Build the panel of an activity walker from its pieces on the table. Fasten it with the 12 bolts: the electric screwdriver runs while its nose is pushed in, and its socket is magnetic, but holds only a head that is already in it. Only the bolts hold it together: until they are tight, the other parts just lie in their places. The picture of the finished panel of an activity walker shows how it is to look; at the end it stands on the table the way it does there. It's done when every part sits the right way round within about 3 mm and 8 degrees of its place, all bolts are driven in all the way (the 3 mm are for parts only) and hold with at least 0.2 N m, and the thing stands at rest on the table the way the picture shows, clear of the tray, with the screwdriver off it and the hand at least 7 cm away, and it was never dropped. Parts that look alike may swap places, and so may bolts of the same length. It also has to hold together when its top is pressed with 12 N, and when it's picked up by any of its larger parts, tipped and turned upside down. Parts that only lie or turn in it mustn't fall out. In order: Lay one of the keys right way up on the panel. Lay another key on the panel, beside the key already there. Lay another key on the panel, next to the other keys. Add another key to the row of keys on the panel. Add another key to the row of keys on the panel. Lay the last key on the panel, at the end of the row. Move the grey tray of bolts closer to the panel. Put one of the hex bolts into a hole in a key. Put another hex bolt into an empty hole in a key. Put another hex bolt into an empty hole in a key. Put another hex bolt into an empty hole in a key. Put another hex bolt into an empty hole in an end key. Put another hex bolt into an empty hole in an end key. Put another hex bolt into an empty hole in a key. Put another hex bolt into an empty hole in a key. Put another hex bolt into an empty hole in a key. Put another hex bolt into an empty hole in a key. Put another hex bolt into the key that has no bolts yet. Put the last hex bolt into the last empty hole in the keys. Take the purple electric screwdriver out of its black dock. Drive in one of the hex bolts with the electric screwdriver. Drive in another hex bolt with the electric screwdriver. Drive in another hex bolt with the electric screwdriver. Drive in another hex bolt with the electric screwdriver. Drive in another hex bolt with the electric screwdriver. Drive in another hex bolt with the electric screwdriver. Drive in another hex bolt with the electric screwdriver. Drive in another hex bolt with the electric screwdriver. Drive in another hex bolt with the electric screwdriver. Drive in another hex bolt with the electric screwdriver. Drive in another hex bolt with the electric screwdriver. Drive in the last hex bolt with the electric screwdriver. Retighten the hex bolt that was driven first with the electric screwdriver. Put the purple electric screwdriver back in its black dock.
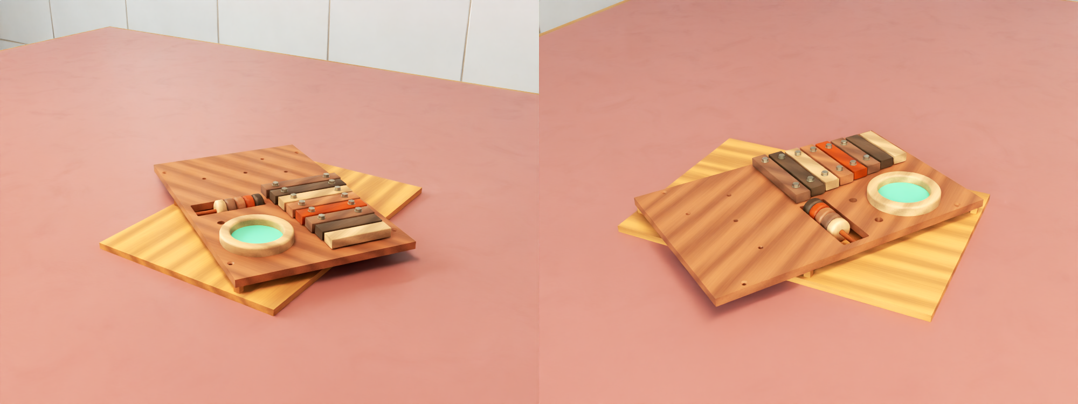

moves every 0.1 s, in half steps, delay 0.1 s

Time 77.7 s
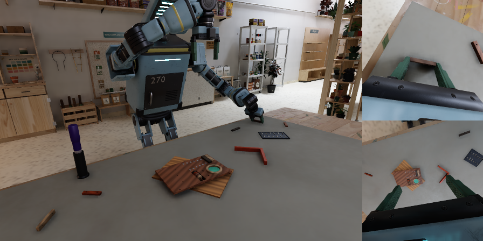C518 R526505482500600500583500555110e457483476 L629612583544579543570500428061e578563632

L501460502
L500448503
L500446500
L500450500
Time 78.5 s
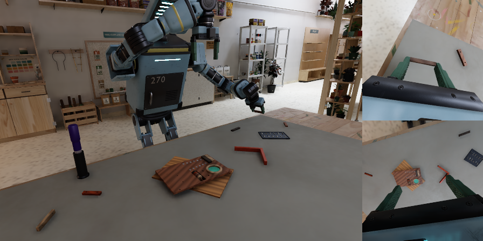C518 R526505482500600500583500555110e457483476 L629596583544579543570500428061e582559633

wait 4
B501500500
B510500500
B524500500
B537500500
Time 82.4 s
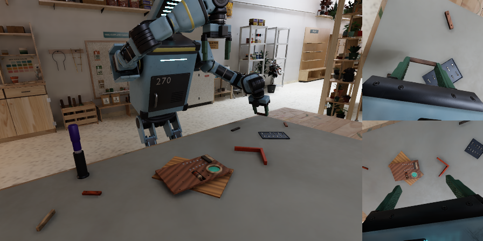C518 R536505467500600500583500555110e466483461 L617591546528593525566500425061e602547608

L427508427482506522500e509492463
L426508426482504522500
L425508424482504522500
L428508425482504522500
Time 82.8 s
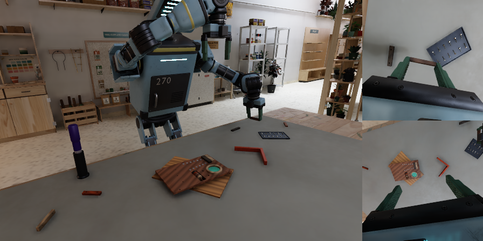C518 R536505467500600500583500555110e466483461 L601593530513599511563500422061e601550599

L428506425482504522500e482526455
L428504425482506522500
L428504425483506524500
L426504426483504524500
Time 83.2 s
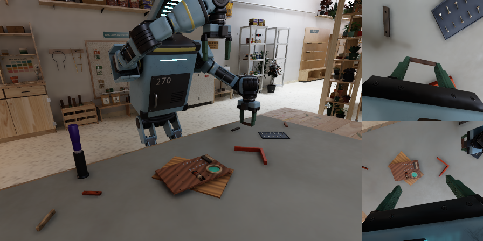C518 R536505467500600500583500555110e466483461 L585594513497600497560500420061e596556588

L426504426482504522500
L426506426482504522500
L427506427485504522500
L427506427485504522500e467518455
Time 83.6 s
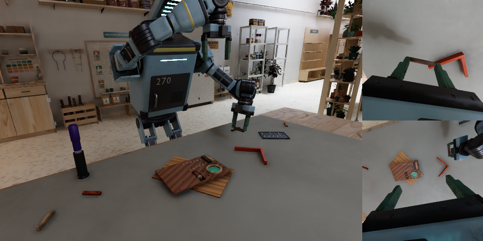C518 R536505467500600500583500555110e466483461 L571595498481597486558500418061e591560580

L426506426483504524500
L428508425483506524500e451526454
L427510427483506524500
L427508427485504522500
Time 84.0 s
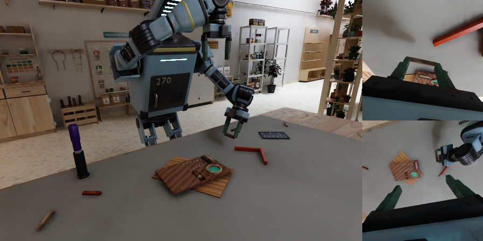C518 R536505467500600500583500555110e466483461 L553597479461589475554500416061e579567567

L429508426485504522500
L429510426486504524500
L429510429486504524500
L429510429485504522500
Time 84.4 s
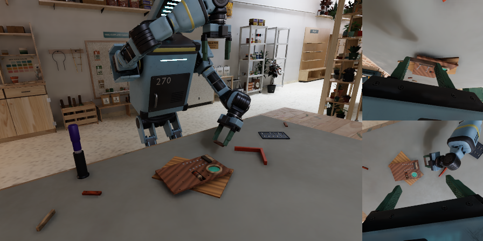C518 R536505467500600500583500555110e466483461 L539599465447579469552500414061e571568559

L437512433486502521500
L445514444489502519500
L458516457491502515500
L474516470493502508500
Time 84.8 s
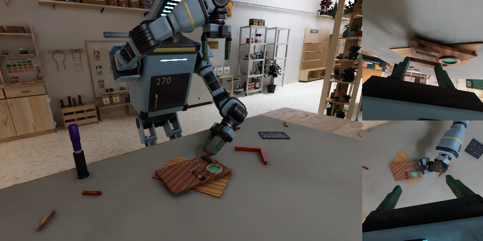C518 R536505467500600500583500555110e466483461 L523602450433565463549500413061e557567546

L485514484497500505500
L494510492
L499508498
hold
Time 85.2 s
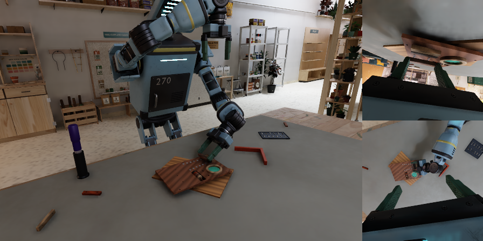C518 R536505467500600500583500555110e466483461 L520604446431561461549500413061e554566544

hold
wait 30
L498502501
L498504501
L500504503
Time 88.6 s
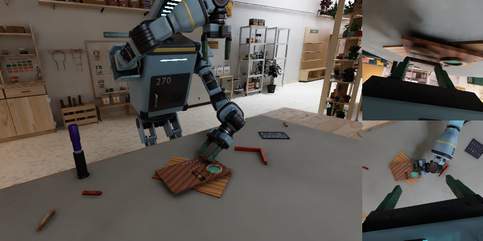C518 R536505467500600500583500555110e466483461 L520605446431562462549500413061e554566544

L498504501
L500506500
L500506500
L500508500
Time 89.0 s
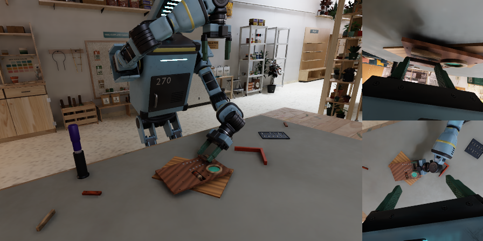C518 R536505467500600500583500555110e466483461 L520606447431562462549500413061e554567545

L500510500
L500510500
L500508500
hold
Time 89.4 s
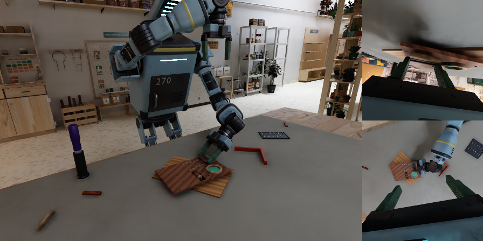C518 R536505467500600500583500555110e466483461 L520608447431562462549500413061e553567545

L500502500
hold
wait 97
L500502500500500500514
L500502500500500500505
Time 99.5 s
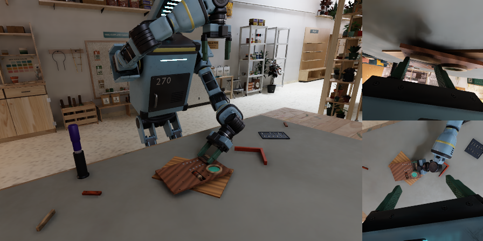C518 R536505467500600500583500555110e466483461 L520608447431561461549500413061e553567545

hold
hold
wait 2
L500498500
L500496500
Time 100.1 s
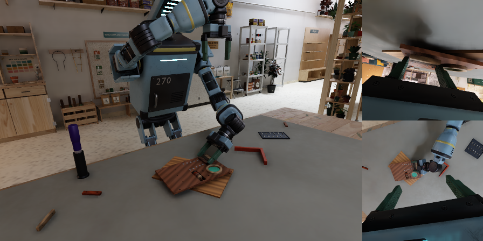C518 R536505467500600500583500555110e466483461 L520609447431561462549500413066e553567545

L500492500
L500488500
L500480500
L502468499
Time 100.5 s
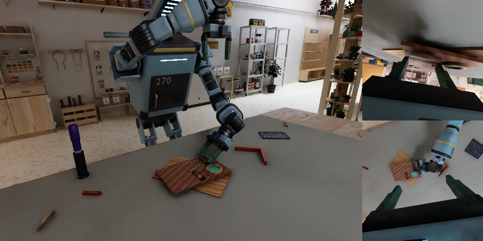C518 R536505467500600500583500555110e466483461 L520607447431561462549500413066e554567545

L502462499
L500464500
L500470500
L500478500e512494499
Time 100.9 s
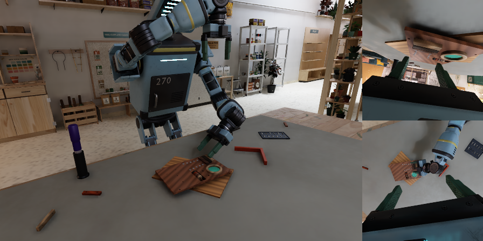C518 R536505467500600500583500555110e466483461 L520599447431562461549500413066e556566545

L500486500
hold
hold
hold
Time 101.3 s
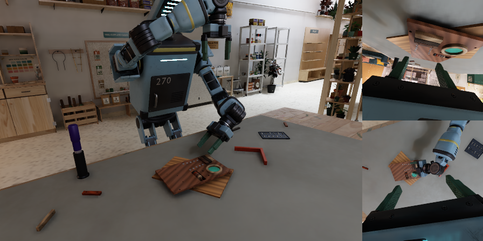C518 R536505467500600500583500555110e466483461 L520596447431561461549500413066e557566545

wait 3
B500499500
B501496500
B503492500
B504488500
B506485500
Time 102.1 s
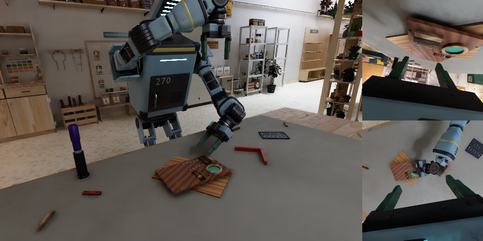C518 R534505466500600500583500555110e464483458 L519596445431561461549500413066e555566542

B507482500
B508478500
B509475500
B510472499
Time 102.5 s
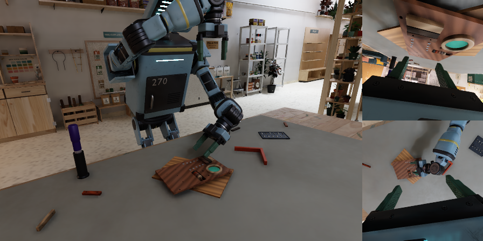C518 R529505458500600500583500555110e459483450 L514596438431561461549500413066e549566534

B511470499
B512468500
B513466500
B513464500
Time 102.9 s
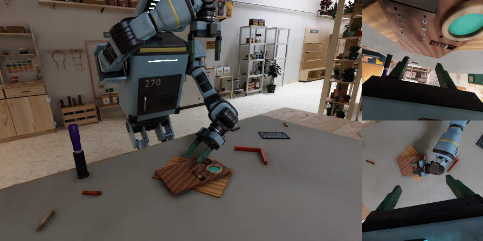C518 R521505448500600500584500555110e452483441 L506596427431561462549500413066e543566526

B513463499
B514462499
B514462500
L500500500 B514462500
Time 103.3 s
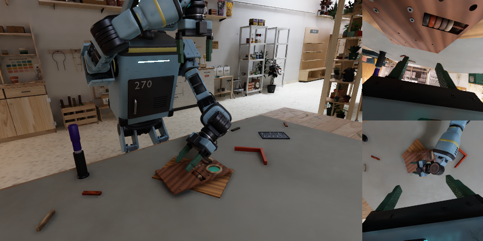C518 R509505432500600500584500555110e439483424 L494596411431561462548500413066e529566508

B514463500
B513464500
B513465500
B512466499
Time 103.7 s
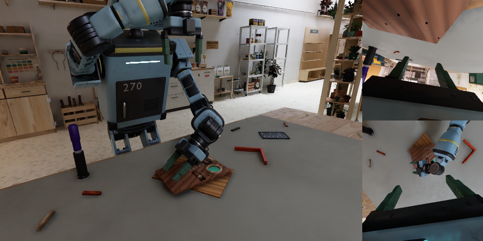C518 R499505418500600500584500555110e428483410 L483596397431561462548500413066e519566494

B512467499
B511470500
L500500500 B510473500
B509476500
